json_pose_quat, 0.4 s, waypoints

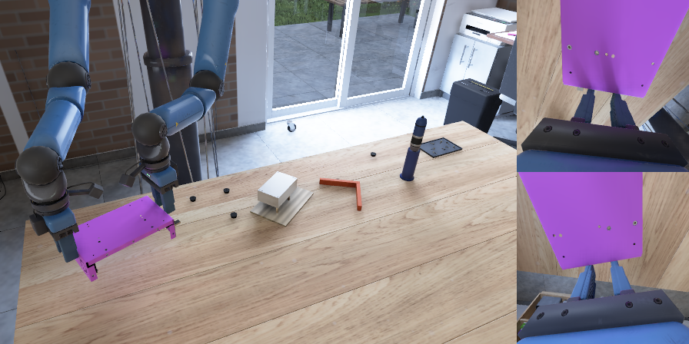R 679 -203 905, 2 -2 -100, 82 57 0, 30. L 536 1 898, -2 3 -100, -82 -57 0, 31. Base. Camera 1357 129 1547, -82 12 -56, 14 99 0
{"right": {"position": [0.679, -0.203, 0.905], "rotation": [0.013, 0.463, 0.886, -0.006], "gripper": 0.030}, "left": {"position": [0.536, 0.001, 0.898], "rotation": [0.008, -0.887, 0.462, 0.014], "gripper": 0.031}, "base": [0.000, 0.000, 0.000]}

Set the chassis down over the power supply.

{"right": {"position": [0.673, -0.192, 0.904], "rotation": [0.000, 0.462, 0.887, 0.001]}, "left": {"position": [0.542, -0.005, 0.904], "rotation": [-0.001, -0.887, 0.462, -0.002], "gripper": 0.030}, "base": [-0.008, 0.051, 0.030]}
